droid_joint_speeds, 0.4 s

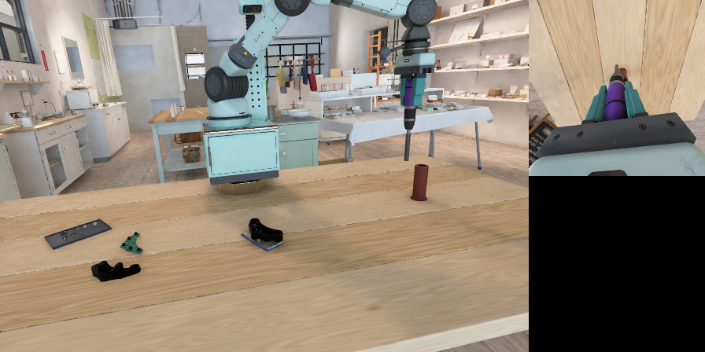R joints -36 46 33 71 -25 70 -27, 342 448 308, 0 0 -100, -99 -12 0, 30. Camera 1149 -133 392, -94 18 -29, 20 98 -6

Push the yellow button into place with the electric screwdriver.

[-0.36, 0.31, -0.05, -0.63, -0.04, 0.28, 0.08, 1.00]
